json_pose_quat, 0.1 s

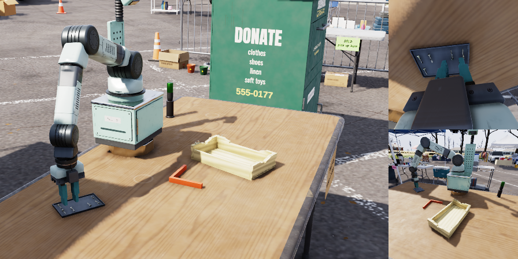R 94 -550 39, 0 0 -100, -46 -89 0, 28. Camera 987 -1631 770, -37 87 -34, 92 39 2
{"arm": {"position": [0.094, -0.550, 0.039], "rotation": [0.002, -0.971, 0.239, -0.001], "gripper": 0.028}}

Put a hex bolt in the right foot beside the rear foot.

{"arm": {"position": [0.094, -0.549, 0.037], "gripper": 0.011}}
